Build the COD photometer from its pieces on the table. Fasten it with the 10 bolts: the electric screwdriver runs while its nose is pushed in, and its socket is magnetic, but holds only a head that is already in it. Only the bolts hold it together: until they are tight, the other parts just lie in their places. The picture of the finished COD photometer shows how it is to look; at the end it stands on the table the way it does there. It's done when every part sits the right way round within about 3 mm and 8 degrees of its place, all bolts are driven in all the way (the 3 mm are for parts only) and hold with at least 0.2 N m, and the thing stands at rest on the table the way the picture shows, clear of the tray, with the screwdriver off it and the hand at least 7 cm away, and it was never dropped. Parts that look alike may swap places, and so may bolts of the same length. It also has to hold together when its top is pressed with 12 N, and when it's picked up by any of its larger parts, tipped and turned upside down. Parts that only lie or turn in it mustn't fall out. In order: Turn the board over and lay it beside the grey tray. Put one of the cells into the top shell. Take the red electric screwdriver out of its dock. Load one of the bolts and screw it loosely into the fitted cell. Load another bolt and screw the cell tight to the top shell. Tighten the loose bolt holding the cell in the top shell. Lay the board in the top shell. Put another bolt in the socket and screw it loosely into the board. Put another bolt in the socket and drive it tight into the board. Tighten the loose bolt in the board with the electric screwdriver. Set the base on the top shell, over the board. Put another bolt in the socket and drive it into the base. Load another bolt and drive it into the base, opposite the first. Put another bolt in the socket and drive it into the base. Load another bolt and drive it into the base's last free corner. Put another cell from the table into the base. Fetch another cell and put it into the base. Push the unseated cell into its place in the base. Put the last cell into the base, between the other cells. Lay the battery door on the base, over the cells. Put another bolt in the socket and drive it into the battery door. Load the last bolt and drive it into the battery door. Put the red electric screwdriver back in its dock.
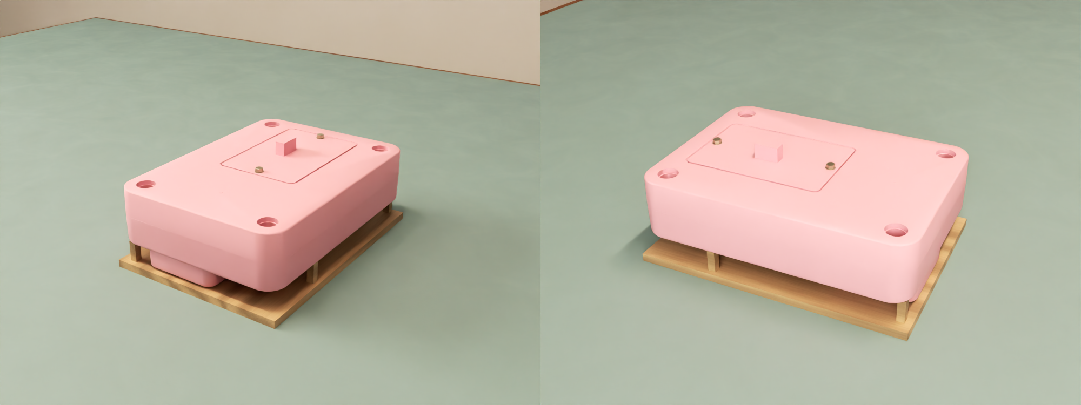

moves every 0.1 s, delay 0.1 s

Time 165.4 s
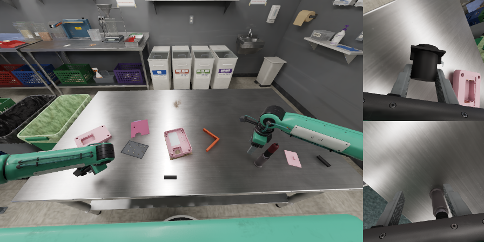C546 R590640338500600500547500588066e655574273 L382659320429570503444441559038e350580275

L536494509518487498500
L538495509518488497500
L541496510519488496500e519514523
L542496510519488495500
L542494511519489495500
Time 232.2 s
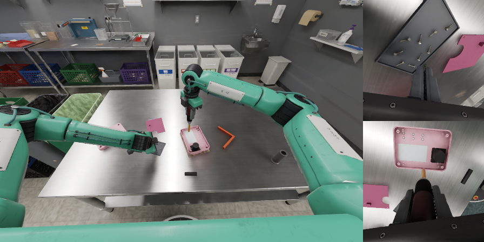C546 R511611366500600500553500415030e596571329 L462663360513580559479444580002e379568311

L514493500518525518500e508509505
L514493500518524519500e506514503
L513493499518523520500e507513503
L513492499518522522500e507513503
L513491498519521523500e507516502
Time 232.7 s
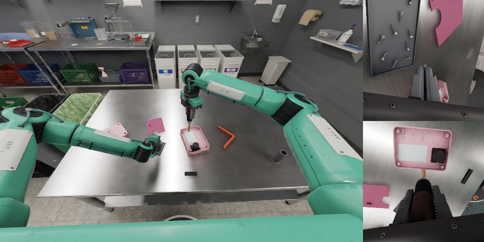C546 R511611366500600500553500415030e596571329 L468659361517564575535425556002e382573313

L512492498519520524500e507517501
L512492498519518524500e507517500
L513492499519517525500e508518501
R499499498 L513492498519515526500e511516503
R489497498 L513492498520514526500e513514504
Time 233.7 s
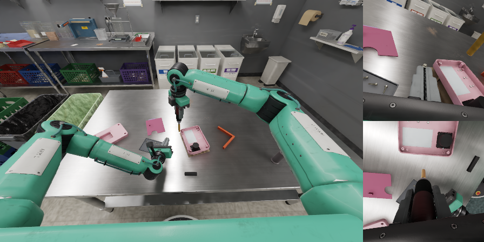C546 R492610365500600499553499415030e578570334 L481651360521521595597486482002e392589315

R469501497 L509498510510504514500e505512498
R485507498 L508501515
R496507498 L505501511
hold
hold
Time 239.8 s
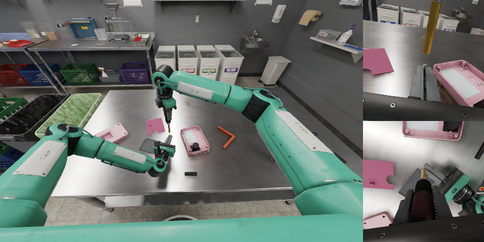C546 R483612365500600500553500415030e570570334 L484652365522515596597500478002e394592314

R501507499
R502510499
R502511498
R502507498
hold
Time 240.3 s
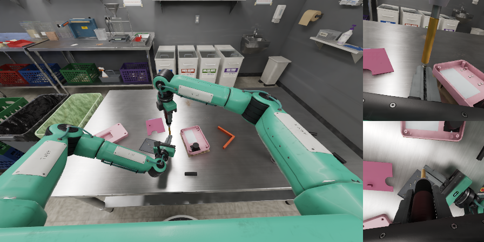C546 R483617365500600500553500415030e571573334 L484652365522515596597500478002e394592314

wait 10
R501500499
R501502499
R501503499
R501505499
R502507498
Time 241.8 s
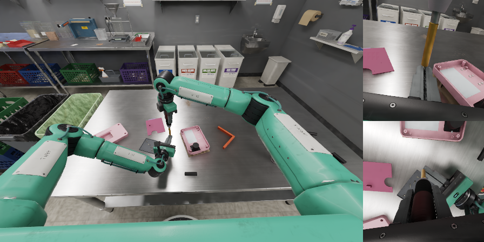C546 R484618365500600500553500415030e571574334 L484652365522516596597500478002e394592314

R502507498500500500500
R501505498
hold
R500499498
R500495498
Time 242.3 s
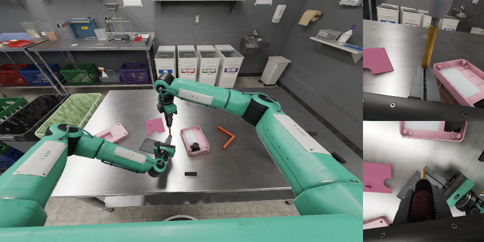C546 R484619365500600500553500415030e571574334 L484652365522516596597500478001e394592314

hold
hold
hold
hold
hold
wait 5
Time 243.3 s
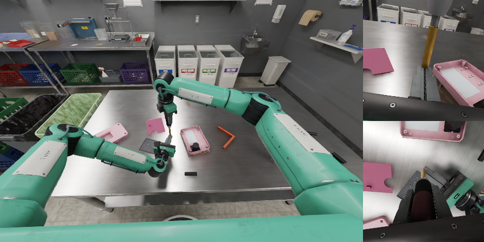C546 R484618364500600500553500415030e571574334 L484652365522516596597500478001e394592314

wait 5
L501499500500500500514
L501499500500500500513
R501498499
hold
L500499498
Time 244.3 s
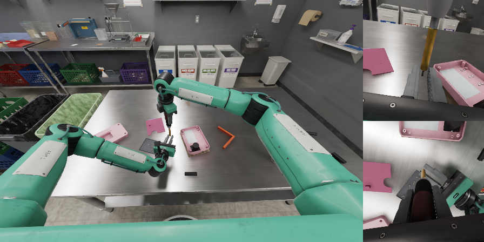C546 R484619364500600499553500415030e571574334 L484652366522516596597500478014e394592314

hold
hold
hold
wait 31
R501491499
R502483499
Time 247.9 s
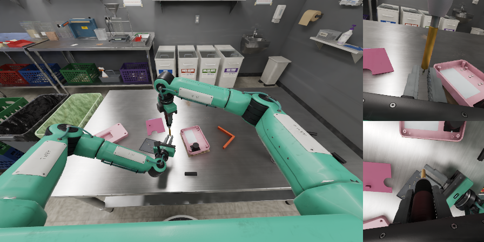C546 R484618364500600499553500415030e571573334 L484652365522516596597500478014e394592314

R512481498
R524486495
R537491495
R545495496 L502499500
R548502497 L503499509498499495500
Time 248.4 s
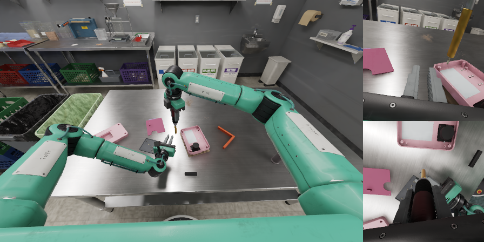C546 R497612363500600500553500415030e584571332 L484652365522516596597500478014e394592315

R546510497 L506499522495499489500
R545517496 L509500536491498482500
R543521495 L512500545487497476500
R539522495 L515501546482496473500e508498505
R533523495 L517502544477497473500
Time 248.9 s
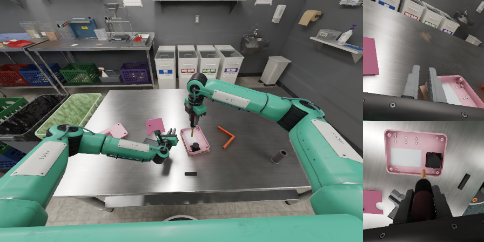C546 R520621362499600500553500415030e605576324 L489652384525526593592463486014e396593315

R521523497 L518503535472497476500
R509523498 L518505526469497480500
R501520498 L517505514468498485500e516469517
R499517498 L516504505468499489500e522453521
R500511499 L513502498470500493500
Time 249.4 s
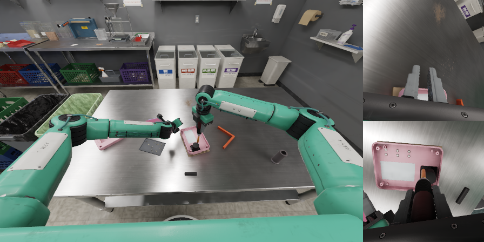C546 R526633361500600499553500415030e610582321 L498656397535562571574436520014e403580322

R500504499 L510501494473501496500
R500500498 L508502492476501498500e526462513
Re499499501 L507501491477500499500e522478508
L508502486476501501500e515500504
L509501483474503502500e511518501
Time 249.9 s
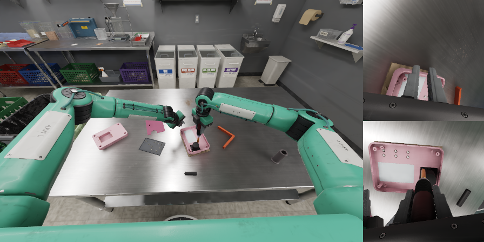C546 R526634361500600500553500415030e609582320 L503657393538585538572448545014e413565328

L510505476471505502500
L511502471467506503500
L512500466464508505500
L513498463464509506500
L511502465468509505500
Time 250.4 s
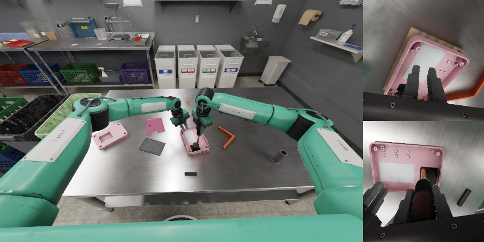C546 R526634361500600499553500415030e610582321 L509657379532593480581485556014e427576329

L507512473478507504500e544521498
L504520482487504502500
L502522489
L500520494499500501500
L499510498
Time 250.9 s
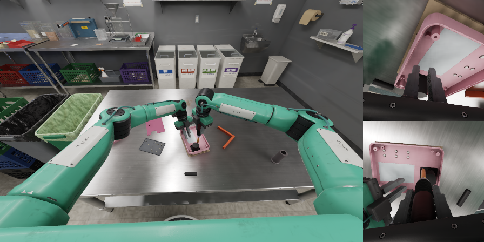C546 R526634361500600499553500415030e609582320 L511667371527586457585500553014e440586327

hold
hold
hold
hold
L499499498
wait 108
R499500500
R498504501
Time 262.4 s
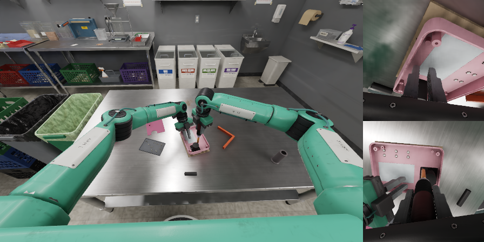C546 R526634361500600499553500415030e609582321 L511668370526587457585500553014e440586327

R498506501
R498504500
hold
hold
hold
hold
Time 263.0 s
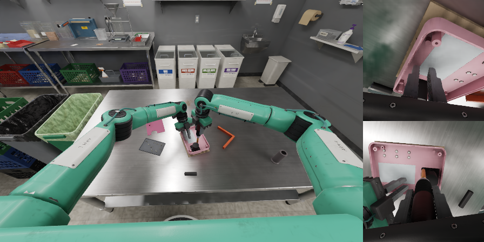C546 R525637361500600499553500415030e609583321 L511668371526587457585500553014e440586327

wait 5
R500500498
R500501498
R500502498
R500503498
R499504499
R499504499
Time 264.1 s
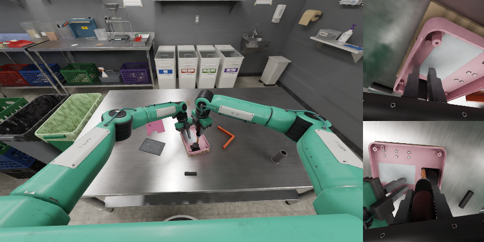C546 R525637362499600500553500415030e609583321 L511668371526587457585500553014e440586327

R499505499
hold
R499504499
R499500501
R498500500
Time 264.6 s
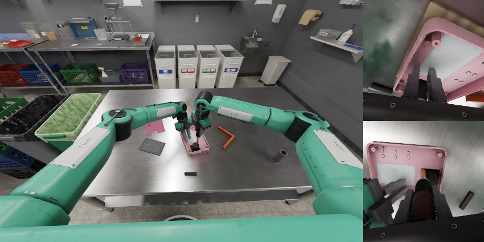C546 R525639362500600499553499415030e608584321 L511668371526587457585500553014e440586327

R497500499
R497500498
R498500497500500501500
R500500496
R501500497
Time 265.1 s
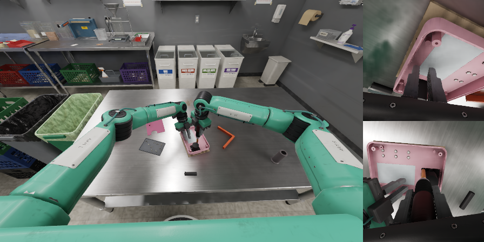C546 R525639361500600500553500415030e608584321 L511668371526587457585500553014e440586327

R502500498
R502500500
R502501501
R500501502
R499501502
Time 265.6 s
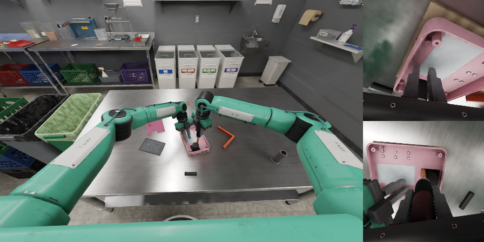C546 R526639362499600499553500415030e609584320 L511668371526587457585500553014e440586327

R498500501
R498500500
R499500498
hold
R500500498
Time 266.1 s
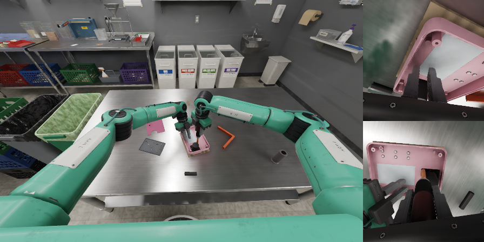C546 R525639362500600499553499415030e609584321 L511668371526587457585500553014e440586327

hold
hold
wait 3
R499503499
R499505499
hold
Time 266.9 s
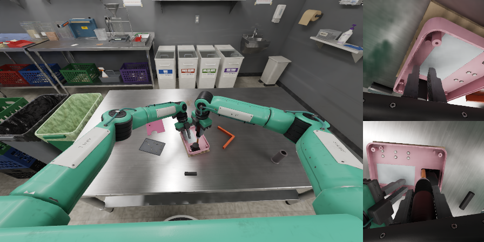C546 R525639362500600499553500415030e609584321 L511668371526587457585500553014e440586327

R500503499
hold
hold
hold
hold
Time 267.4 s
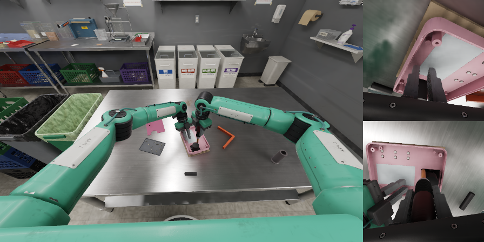C546 R525640362499600499553500415030e609585320 L511668371526587457585500553014e440586327

hold
hold
hold
hold
hold
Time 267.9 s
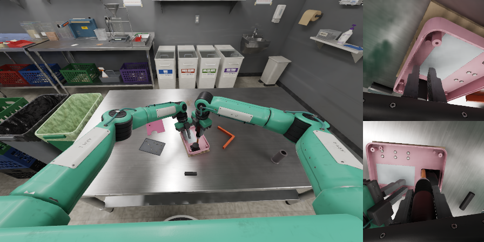C546 R525640362499600499553500415030e609585320 L511668371526587457585500553014e440586327

hold
hold
hold
hold
hold
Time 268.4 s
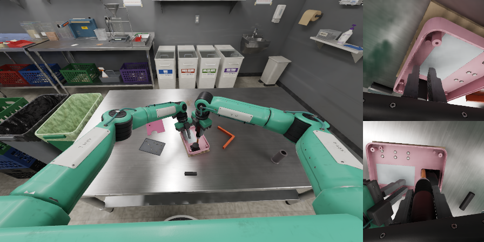C546 R525640362499600499553500415030e609585320 L511668371526587457585500553014e440586327

hold
hold
hold
hold
hold
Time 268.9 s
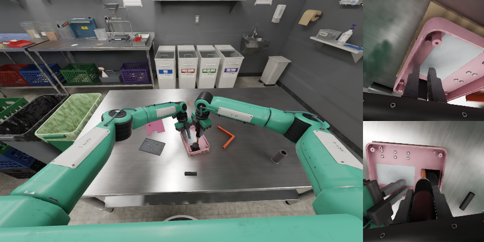C546 R525640362499600499553500415030e609585320 L511668371526587457585500553014e440586327

hold
hold
hold
R499501499 L499500499
R499500499 L499501499
R499499499 L499503499
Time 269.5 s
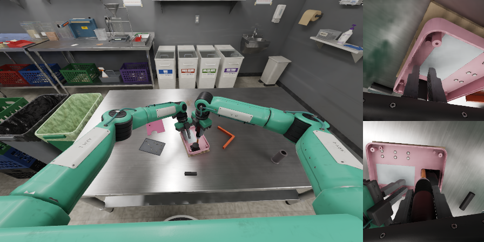C546 R525640362499600499553500415030e609584320 L511668371526587457585500553014e441586327

R499498499 L499503499
R498498499 L499502498
R499496499
R499494499
R499491499
